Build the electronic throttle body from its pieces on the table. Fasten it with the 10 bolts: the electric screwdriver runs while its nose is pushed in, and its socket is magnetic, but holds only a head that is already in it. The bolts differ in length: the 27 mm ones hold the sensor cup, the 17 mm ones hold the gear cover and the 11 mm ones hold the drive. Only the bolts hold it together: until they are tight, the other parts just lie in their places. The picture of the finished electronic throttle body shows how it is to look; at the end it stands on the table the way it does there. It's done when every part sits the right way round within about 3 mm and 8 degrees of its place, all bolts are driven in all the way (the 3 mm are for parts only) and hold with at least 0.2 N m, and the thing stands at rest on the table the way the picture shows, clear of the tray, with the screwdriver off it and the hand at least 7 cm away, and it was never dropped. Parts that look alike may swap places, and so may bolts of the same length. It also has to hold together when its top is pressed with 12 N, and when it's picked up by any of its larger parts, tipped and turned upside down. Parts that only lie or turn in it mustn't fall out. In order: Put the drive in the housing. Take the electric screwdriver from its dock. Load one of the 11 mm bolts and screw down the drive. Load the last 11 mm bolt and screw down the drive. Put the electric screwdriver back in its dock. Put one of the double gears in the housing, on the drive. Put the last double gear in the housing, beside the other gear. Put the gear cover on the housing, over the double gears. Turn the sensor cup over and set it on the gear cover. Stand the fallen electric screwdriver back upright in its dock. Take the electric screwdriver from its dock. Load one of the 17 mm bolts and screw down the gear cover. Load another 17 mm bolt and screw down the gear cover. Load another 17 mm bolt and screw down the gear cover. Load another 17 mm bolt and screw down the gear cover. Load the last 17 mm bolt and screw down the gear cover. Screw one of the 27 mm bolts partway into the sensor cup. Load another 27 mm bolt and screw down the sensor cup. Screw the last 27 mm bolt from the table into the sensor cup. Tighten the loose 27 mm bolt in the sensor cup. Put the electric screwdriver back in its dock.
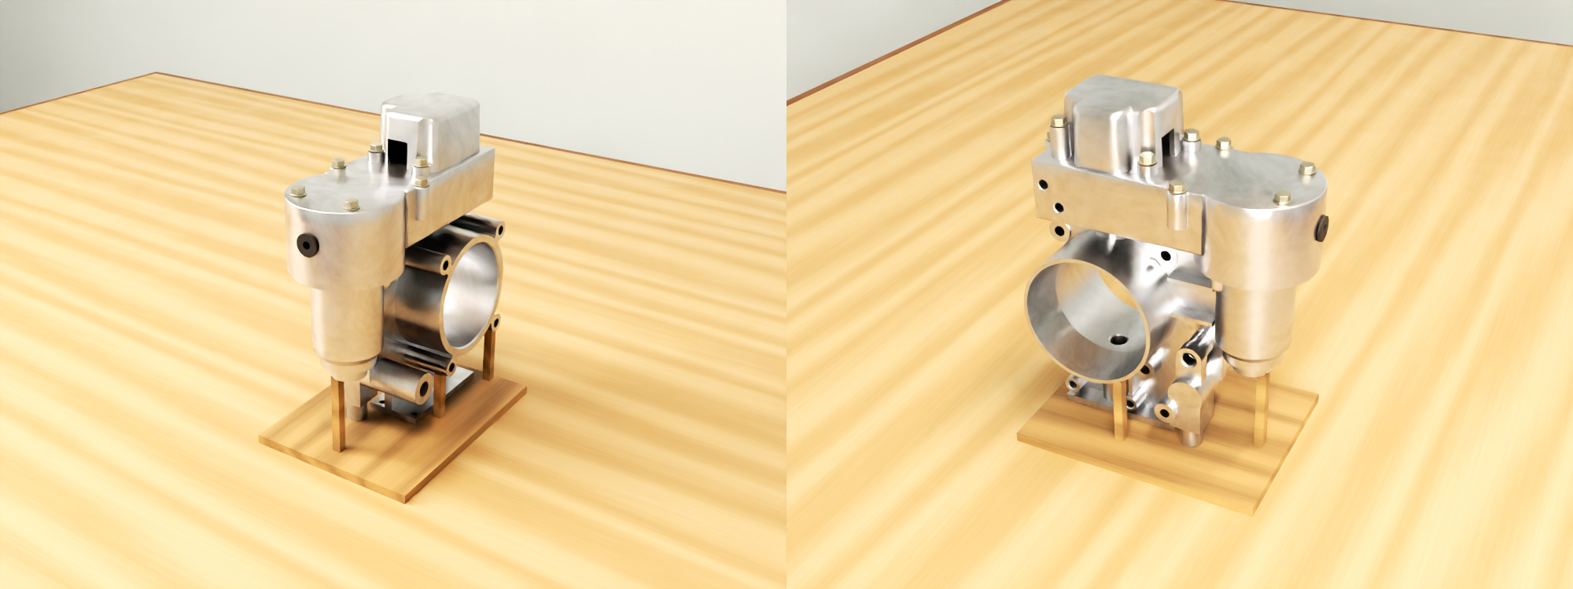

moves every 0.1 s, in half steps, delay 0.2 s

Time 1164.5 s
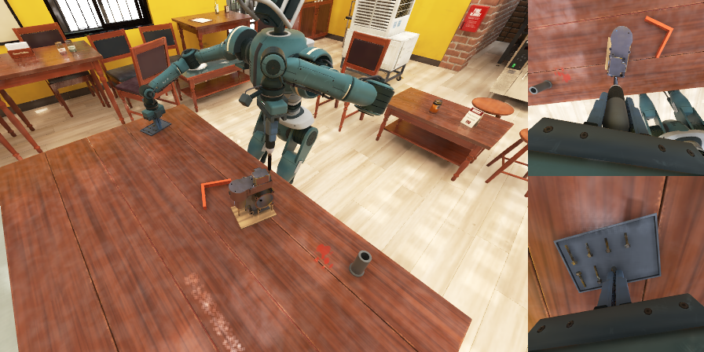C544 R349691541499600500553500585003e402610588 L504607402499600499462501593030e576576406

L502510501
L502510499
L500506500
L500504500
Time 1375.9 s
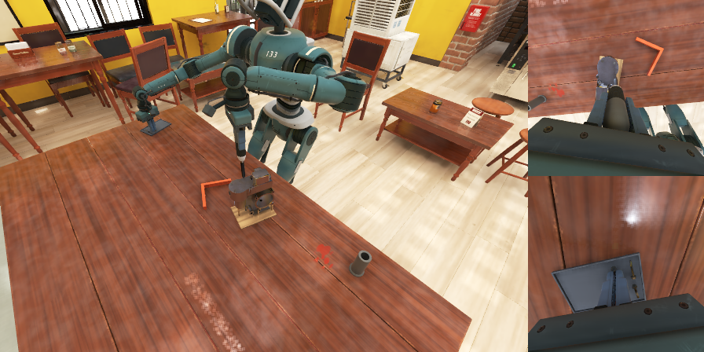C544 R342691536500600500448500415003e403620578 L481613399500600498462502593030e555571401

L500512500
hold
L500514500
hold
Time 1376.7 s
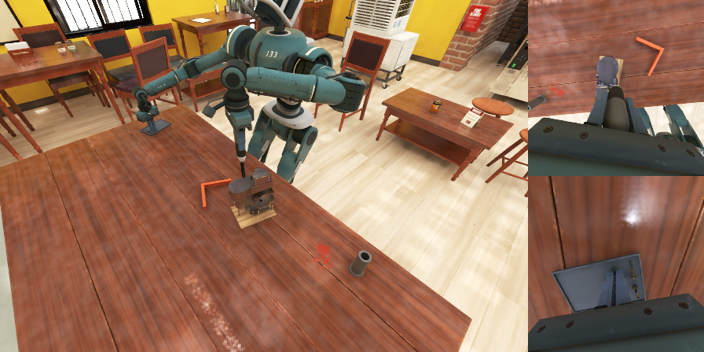C544 R342691536500600500448500415003e403620578 L481613399500600498462502593030e555572401

hold
hold
hold
L500514500
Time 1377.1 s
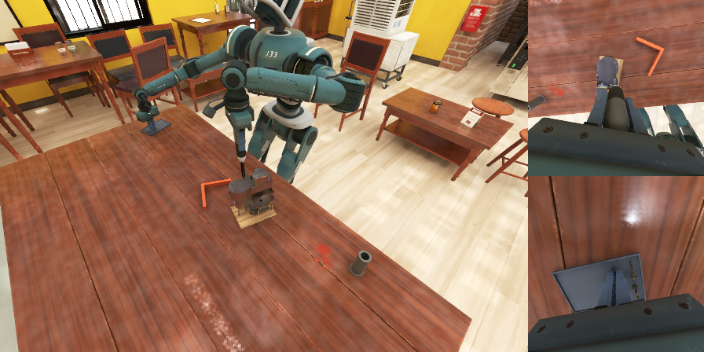C544 R342691536500600500448500415003e403620578 L481614399500600498462502593030e555572401

hold
hold
L500514500
hold
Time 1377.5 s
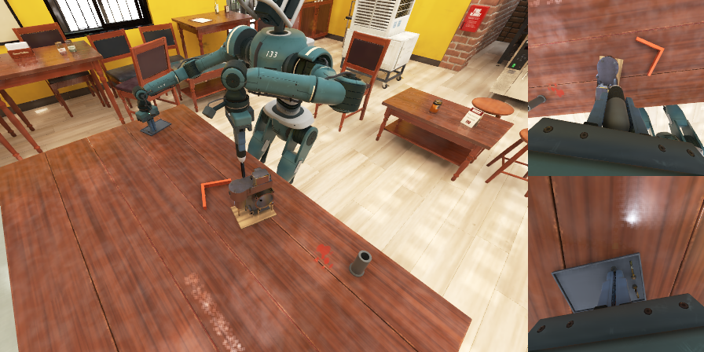C544 R342691536500600500448500415003e403620578 L481614399500600498462502593030e555572401

hold
L500514500
hold
hold
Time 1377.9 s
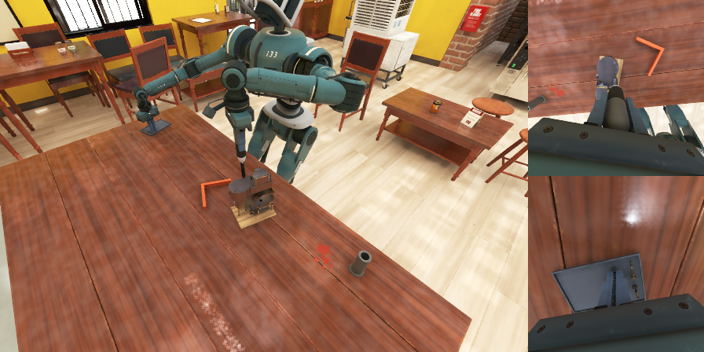C544 R342691536500600500448500415003e403620578 L481614399500600498462502593030e555572401

L500514500
hold
hold
hold
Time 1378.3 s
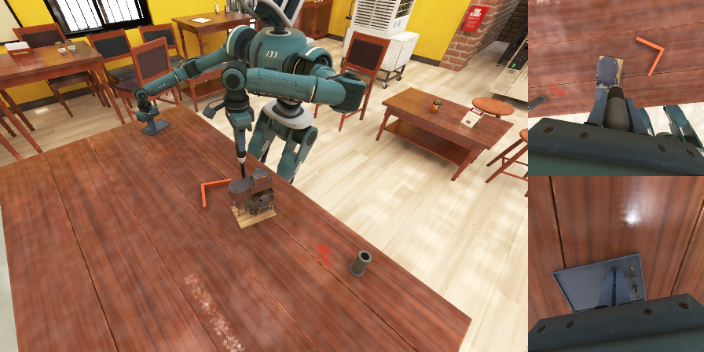C544 R342691536500600500448500415003e403620578 L481614399500600498462502593030e555572401

L500514500
hold
hold
L500514500
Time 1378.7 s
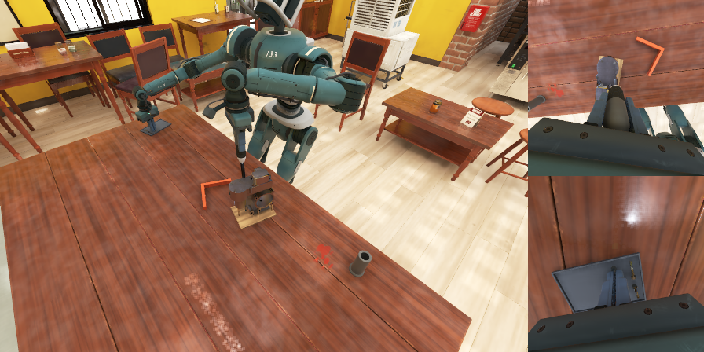C544 R342691536500600500448500415003e403620578 L481614399500600498462502593030e555572401

hold
hold
hold
L500514500
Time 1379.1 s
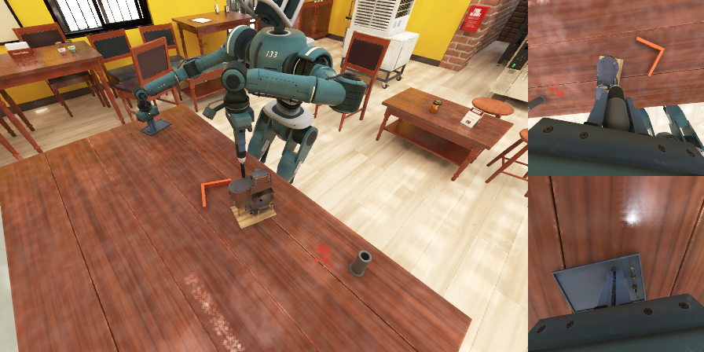C544 R342691536500600500448500415003e403620578 L481614399500600498462502593030e555572401

hold
hold
hold
L500514500
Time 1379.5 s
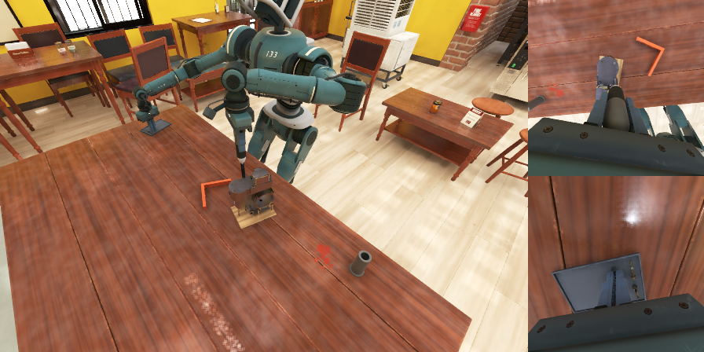C544 R342691536500600500448500415003e403620578 L481615399500600498462502593030e555572401

hold
hold
hold
hold
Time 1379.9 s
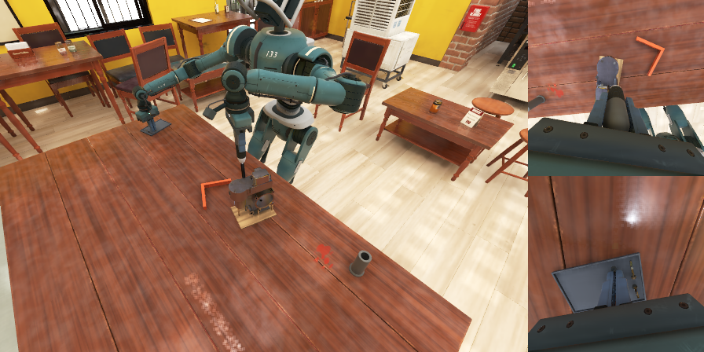C544 R342691536500600500448500415003e403620578 L481615399500600498462502593030e555572401

L500514500
hold
hold
hold
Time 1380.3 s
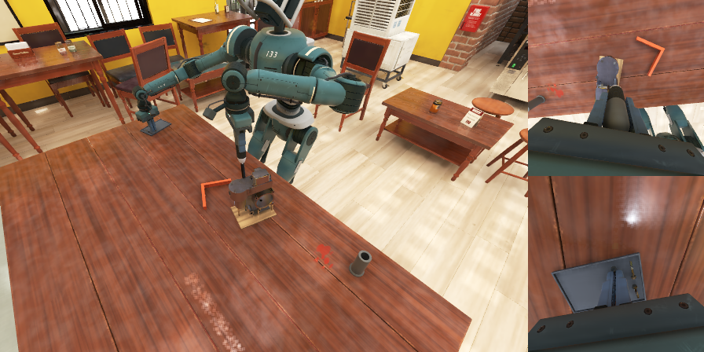C544 R342691536500600500448500415003e403620578 L481615399500600498462502592030e555572401

hold
hold
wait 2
Le466638485
Re500500500
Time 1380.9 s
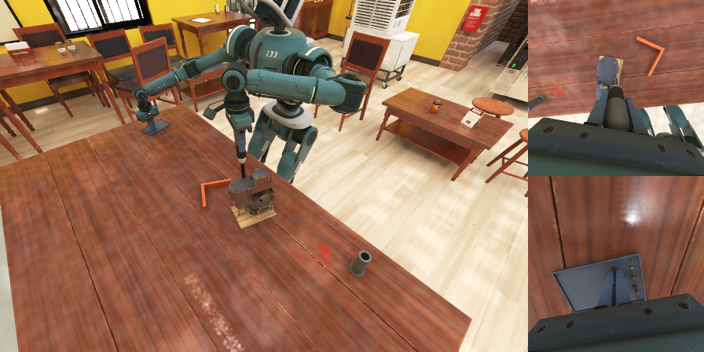C544 R342691536500600500448500415003e403620578 L481615399500600498462501593030e555572401

L501514498e481602491
Re501492496
Le502518499
Re502496499
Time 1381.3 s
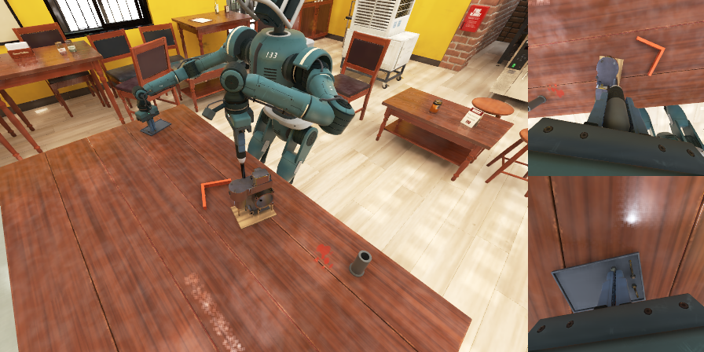C544 R342691536500600500448500415003e403621578 L481615399500600498462502593030e551587399

hold
hold
hold
hold
